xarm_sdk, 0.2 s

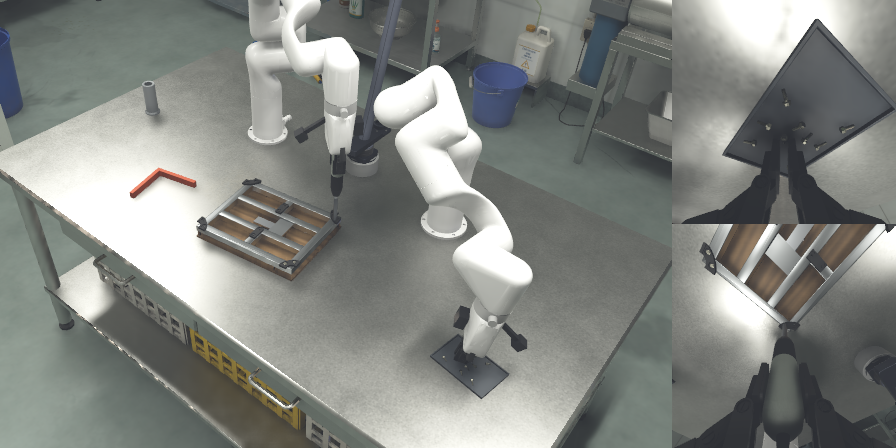R 279 123 994, 1 0 -100, -66 -75 0, 31. L 425 610 791, 10 -18 -98, 89 46 1, 8. Camera 1370 960 1989, -60 -46 -66, -63 78 3
right.set_servo_cartesian([279.0, 123.3, 994.5, -179.7, -0.2, -41.5])
right.set_gripper_position(295)
left.set_servo_cartesian([424.6, 610.2, 790.5, 179.6, 12.1, 117.2])
left.set_gripper_position(77)

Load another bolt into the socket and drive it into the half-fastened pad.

right.set_servo_cartesian([278.7, 122.2, 988.0, -179.6, -0.1, -41.6])
right.set_gripper_position(0)
left.set_servo_cartesian([424.9, 609.2, 788.6, 179.6, 12.2, 117.1])
left.set_gripper_position(86)
